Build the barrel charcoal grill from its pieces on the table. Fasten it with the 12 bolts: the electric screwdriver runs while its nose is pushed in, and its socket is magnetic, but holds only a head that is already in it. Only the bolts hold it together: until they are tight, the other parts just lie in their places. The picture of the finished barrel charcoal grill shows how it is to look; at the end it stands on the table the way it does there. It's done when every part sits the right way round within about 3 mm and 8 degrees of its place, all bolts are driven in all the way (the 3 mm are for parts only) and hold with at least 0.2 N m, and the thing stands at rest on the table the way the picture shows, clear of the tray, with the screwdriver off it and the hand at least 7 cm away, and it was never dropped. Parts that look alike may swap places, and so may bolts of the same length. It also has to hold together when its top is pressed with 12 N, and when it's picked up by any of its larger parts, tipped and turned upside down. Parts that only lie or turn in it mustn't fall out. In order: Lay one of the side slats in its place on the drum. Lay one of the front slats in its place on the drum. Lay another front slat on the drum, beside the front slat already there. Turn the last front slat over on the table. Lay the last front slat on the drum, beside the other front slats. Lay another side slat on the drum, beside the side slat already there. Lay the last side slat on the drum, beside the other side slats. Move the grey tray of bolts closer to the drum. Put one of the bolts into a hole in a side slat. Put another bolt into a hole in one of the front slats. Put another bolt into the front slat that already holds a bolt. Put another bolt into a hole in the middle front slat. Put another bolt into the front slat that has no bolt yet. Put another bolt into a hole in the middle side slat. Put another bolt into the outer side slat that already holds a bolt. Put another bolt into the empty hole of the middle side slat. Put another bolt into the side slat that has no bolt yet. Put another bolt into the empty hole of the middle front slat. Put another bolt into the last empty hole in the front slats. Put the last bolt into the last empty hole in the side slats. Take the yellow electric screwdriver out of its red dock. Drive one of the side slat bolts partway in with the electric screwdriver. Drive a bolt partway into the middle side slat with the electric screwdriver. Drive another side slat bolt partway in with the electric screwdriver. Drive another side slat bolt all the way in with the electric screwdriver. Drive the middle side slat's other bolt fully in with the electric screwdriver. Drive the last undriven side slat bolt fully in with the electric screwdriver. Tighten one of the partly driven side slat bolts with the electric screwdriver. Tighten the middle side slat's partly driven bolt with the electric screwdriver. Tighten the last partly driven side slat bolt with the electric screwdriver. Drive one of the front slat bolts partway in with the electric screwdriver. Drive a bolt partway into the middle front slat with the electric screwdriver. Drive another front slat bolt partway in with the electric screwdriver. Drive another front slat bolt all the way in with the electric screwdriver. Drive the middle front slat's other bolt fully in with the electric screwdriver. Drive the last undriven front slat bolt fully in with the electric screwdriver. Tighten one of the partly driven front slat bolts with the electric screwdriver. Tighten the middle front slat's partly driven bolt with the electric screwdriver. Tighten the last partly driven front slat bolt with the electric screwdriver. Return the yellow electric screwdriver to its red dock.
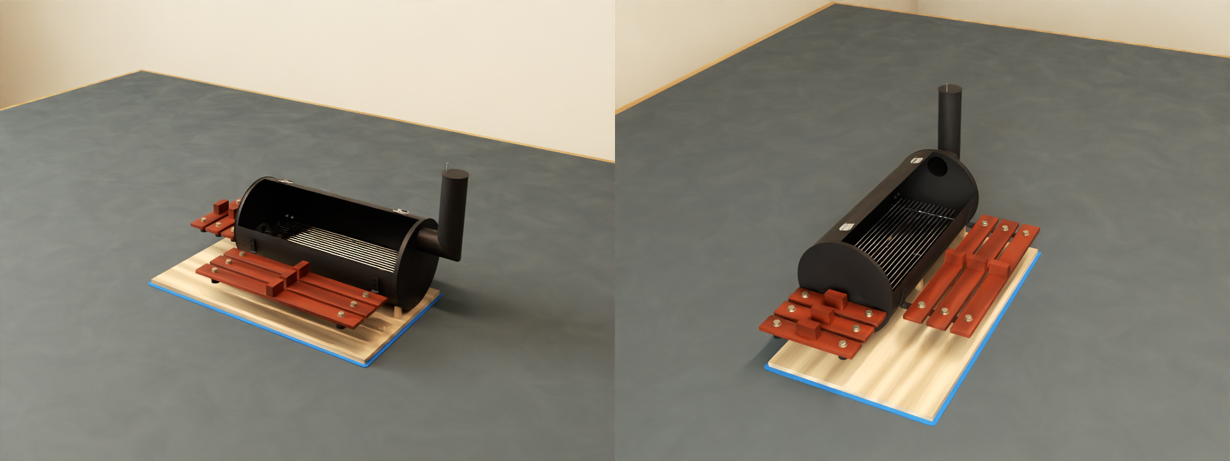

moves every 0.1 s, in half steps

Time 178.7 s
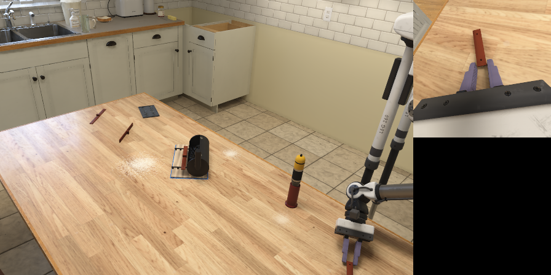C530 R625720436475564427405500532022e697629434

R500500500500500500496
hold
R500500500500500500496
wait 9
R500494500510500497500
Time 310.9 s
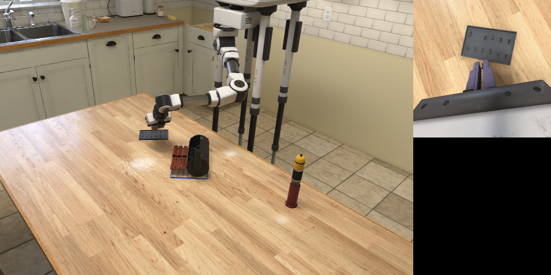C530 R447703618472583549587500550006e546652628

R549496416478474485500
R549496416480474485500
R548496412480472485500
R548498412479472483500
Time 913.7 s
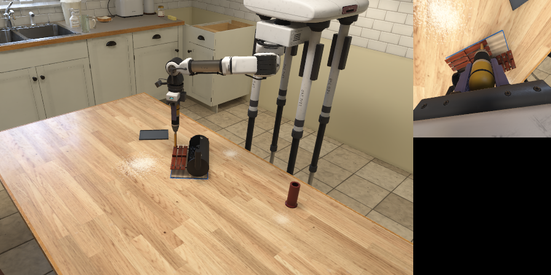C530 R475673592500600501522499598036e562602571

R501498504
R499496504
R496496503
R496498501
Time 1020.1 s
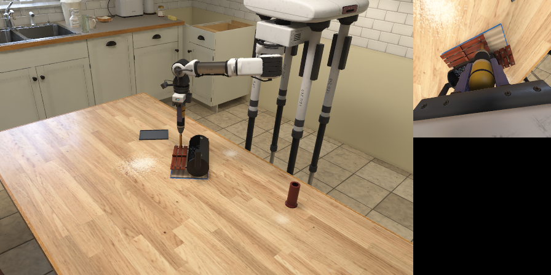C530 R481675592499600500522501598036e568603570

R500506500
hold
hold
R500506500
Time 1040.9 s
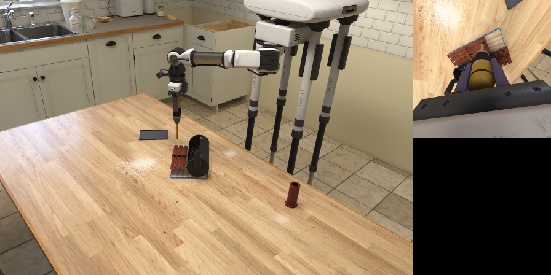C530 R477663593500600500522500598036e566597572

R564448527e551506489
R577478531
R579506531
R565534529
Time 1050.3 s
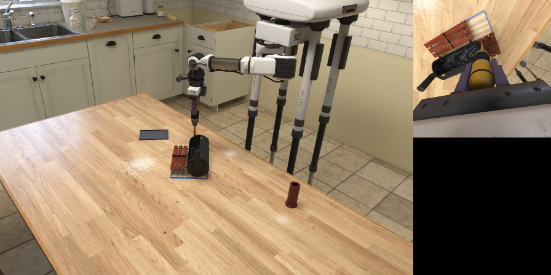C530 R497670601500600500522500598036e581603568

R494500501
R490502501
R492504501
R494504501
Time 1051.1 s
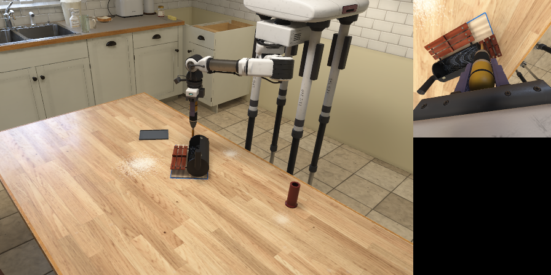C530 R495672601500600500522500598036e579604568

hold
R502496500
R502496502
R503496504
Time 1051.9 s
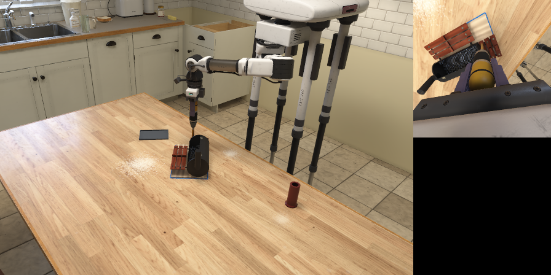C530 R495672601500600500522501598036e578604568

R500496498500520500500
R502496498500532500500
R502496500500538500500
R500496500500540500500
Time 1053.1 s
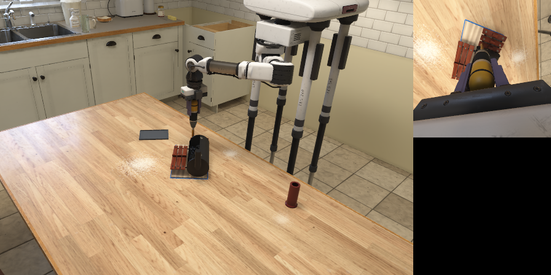C530 R495672601499600500587501550036e579609567

R500496500500538500500
R500496500500538500500
R500496500500538500500
R500496500500532500500
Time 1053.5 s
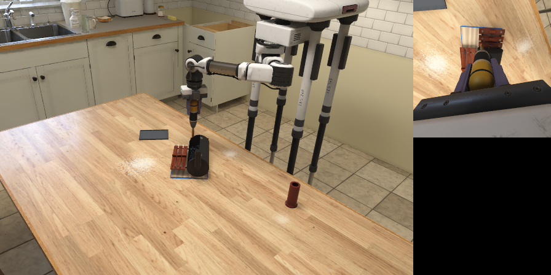C530 R494672601499600500597501524036e579611567

R500496500500518500500
hold
hold
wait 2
R500498500
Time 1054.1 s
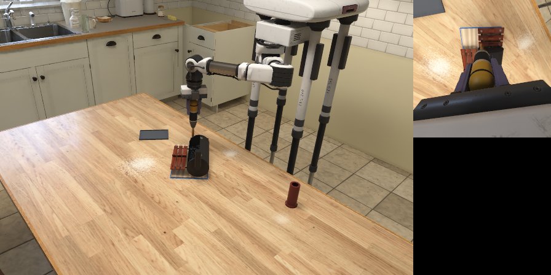C530 R494672601499600500598501519036e578611567

hold
R500500500
hold
hold
hold
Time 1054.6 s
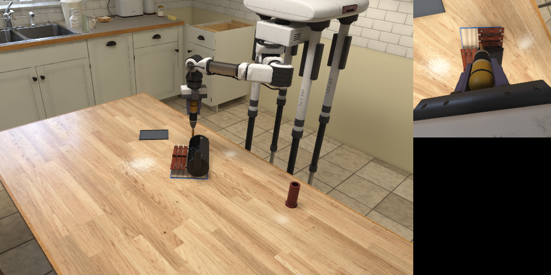C530 R494672601499600500598501520036e578611567

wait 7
R500502502
R502504502
R500506500
R500506500
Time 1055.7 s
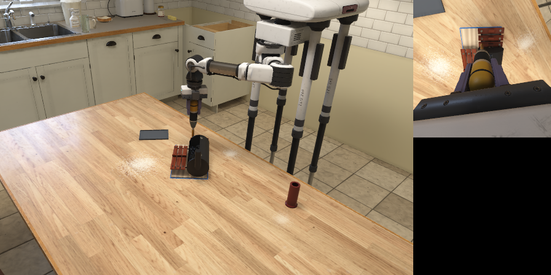C530 R495672601499600500598501519036e579611567

R500508500
hold
R500506500
R498506498
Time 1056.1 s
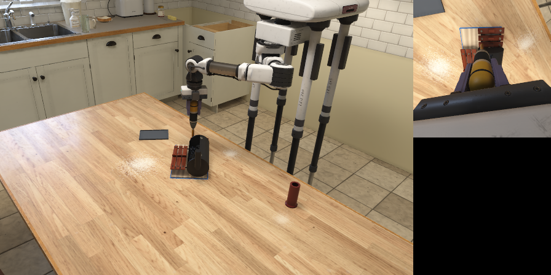C530 R494673601499600500598501520036e578611567

R500506498
hold
R502504502
R502504502
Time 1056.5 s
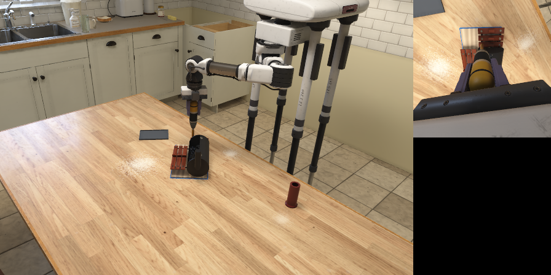C530 R495673601499600500598501520036e579611567

hold
R500504502
hold
R498504502
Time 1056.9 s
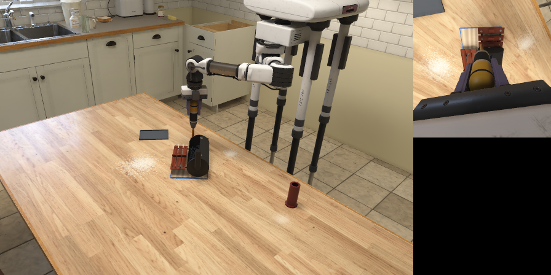C530 R495673601499600500598501520036e579611567

hold
R498506500
R500506500
R502504500
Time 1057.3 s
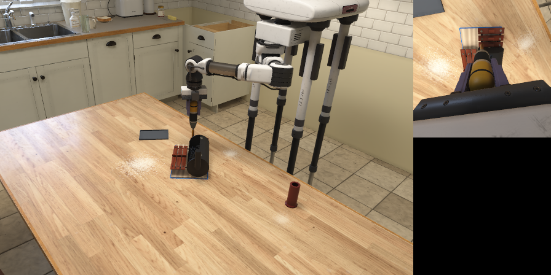C530 R494673601499600500598501520036e578611567

hold
R500504500
hold
hold
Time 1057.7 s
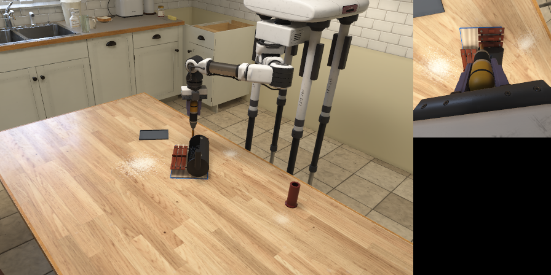C530 R494673601499600500598501520036e578611567

hold
hold
hold
hold
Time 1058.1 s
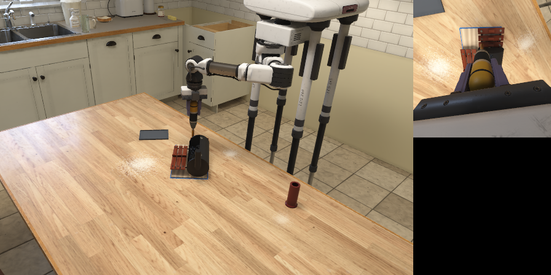C530 R494673601499600500598501520036e578611567

hold
R500502500
R500498500
R500496500
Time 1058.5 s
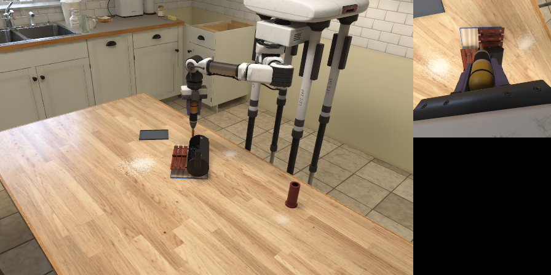C530 R494673601499600500598501520036e578611567

hold
hold
hold
hold
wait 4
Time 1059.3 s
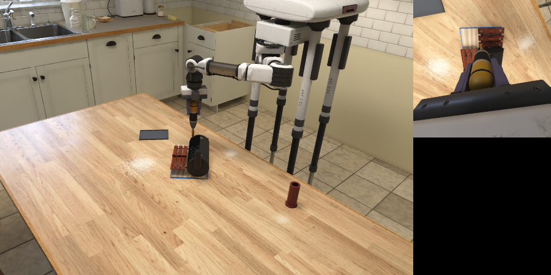C530 R494673601499600500598501520036e578611567

R502496502
R500488502
R500482500
R500482500
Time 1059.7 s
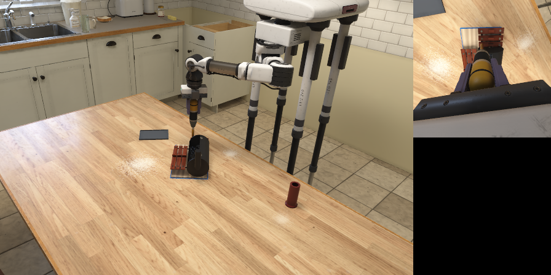C530 R494671601499600500598501519036e578610567

R503488506
R509486519
R514488528
R514498524
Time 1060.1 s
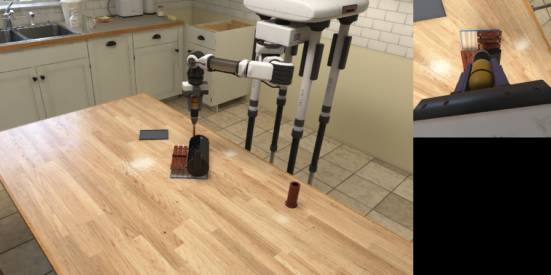C530 R496669604499600500598501520036e579609567

R510508517500500498500
hold
hold
hold
hold
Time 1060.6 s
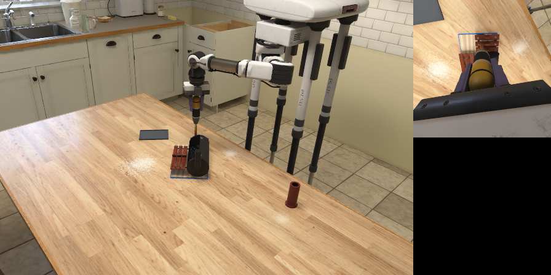C530 R497670607500600500598500519036e578609567

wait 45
R496498501
R492498501
R488500500
R486502498
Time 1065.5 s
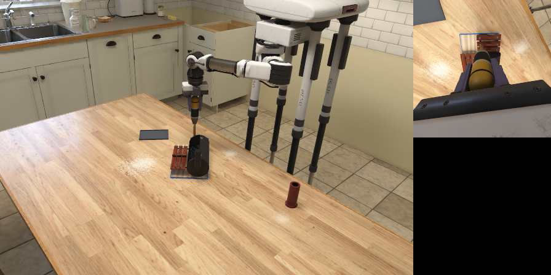C530 R495670607500600500598500519036e577609567

R488502498
R494502499
hold
R500502500
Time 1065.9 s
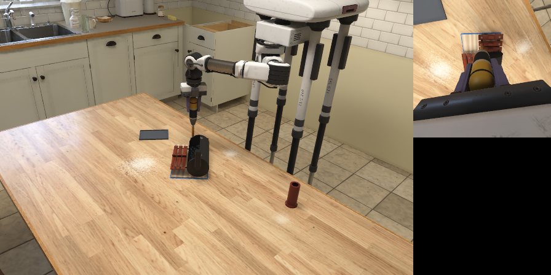C530 R494671606500600500598500519036e575610567

hold
hold
R500498498
R502498498
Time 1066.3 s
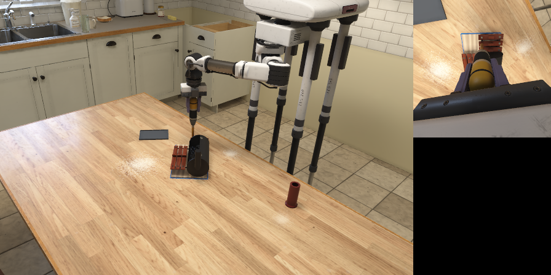C530 R494671606500600500598500519036e575610567

R504498499
R505498503
R501496504
R499498504
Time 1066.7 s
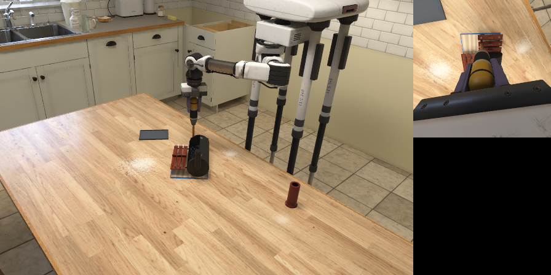C530 R494671606500600500598500519036e576610567

R498498502
R498498500
R498496498500488500500
R500498498500472500500
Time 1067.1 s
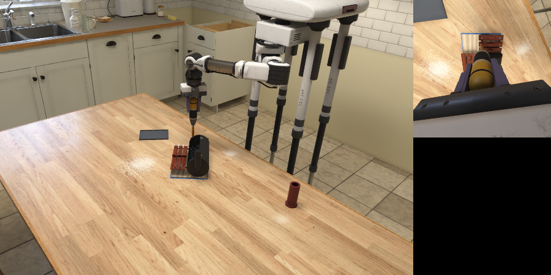C530 R494671606500600500597500525036e575610567

R502498500500464500500
R502498500500462500500
R502498500500462500500e502500500
R500498500500460500500
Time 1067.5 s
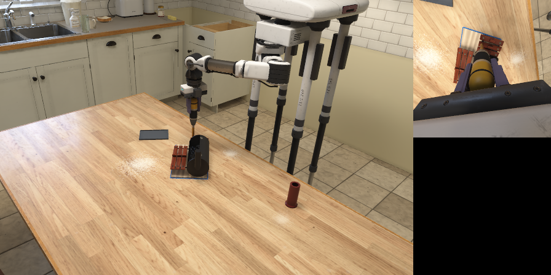C530 R494672606500600500588500548036e576609567

R500496500500460500500
R500496500500462500500
R502498500500462502500
R502498500500462500500
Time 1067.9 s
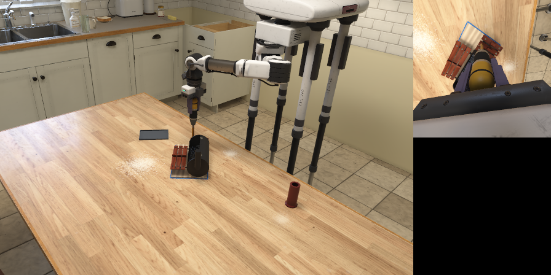C530 R495672606500600500567500574036e576607568

R500498500500462500500
R498498500500462500500
R500498500500462500500
R502498502500462500500
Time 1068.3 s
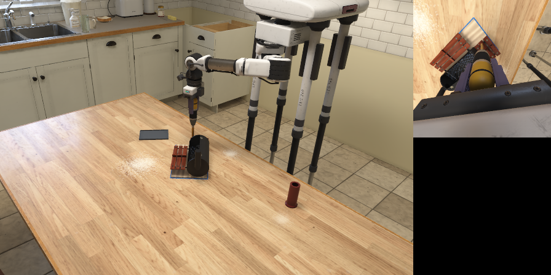C530 R494672606500600500544500590036e576605568

R502498502498462500500
R500498500498462500500
R500498500500472500500
hold
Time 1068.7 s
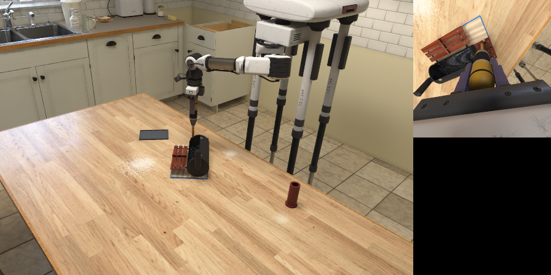C530 R495672606500600500522500598036e576603569

R500496502
hold
R498498502
hold
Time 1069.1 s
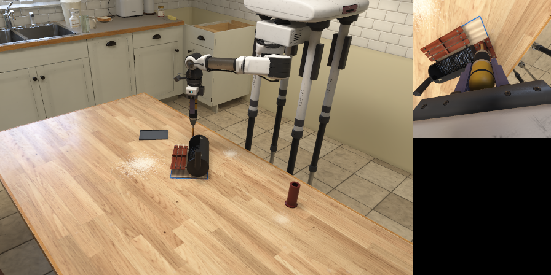C530 R494672607500600500522500598036e576603569

R500500500
hold
R500502500
hold
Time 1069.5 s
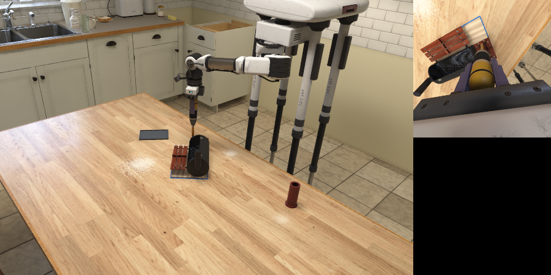C530 R494672607500600500522500598036e576603569

hold
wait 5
R500498500
hold
R500498498
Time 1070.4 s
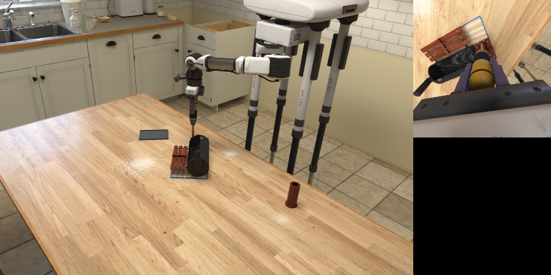C530 R494672607500600500522500598036e576603569

hold
R500498498
R502498498
R502498500
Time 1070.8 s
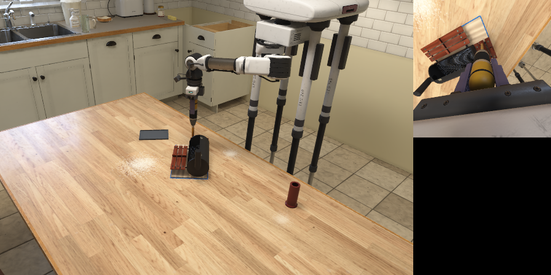C530 R495672606500600500522500598036e576603569

R502498502
R503498504
R501498504
hold
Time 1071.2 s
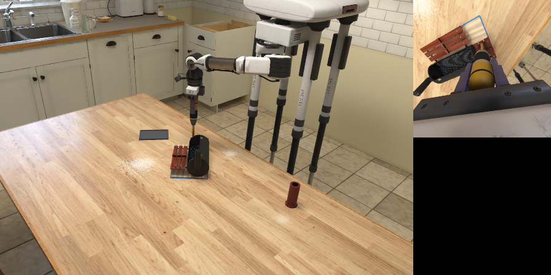C530 R495672607500600500522500598036e576603569

R496498503
R496498501
hold
R498498498
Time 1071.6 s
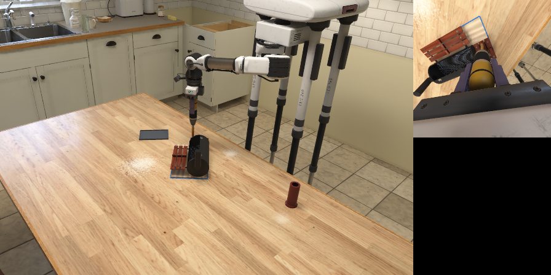C530 R494672607500600500522500598036e575603569

R499498496
hold
R502498498
R504500499
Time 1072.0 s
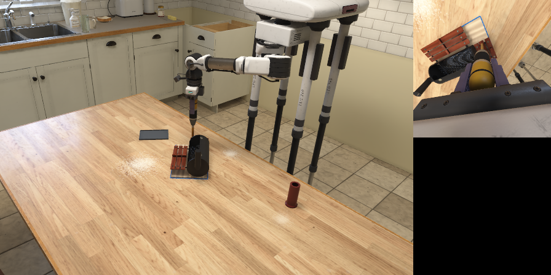C530 R494672606500600500522500598036e576603569

R504500501
R503500504
hold
R498500502
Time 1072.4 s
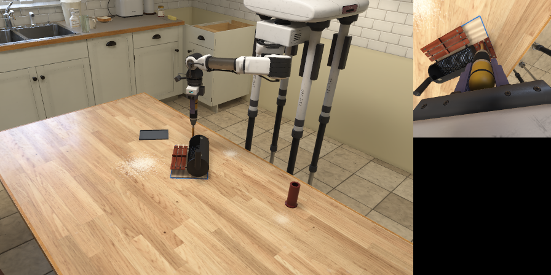C530 R495672607500600499522501598036e576603569

hold
R498500500
hold
hold
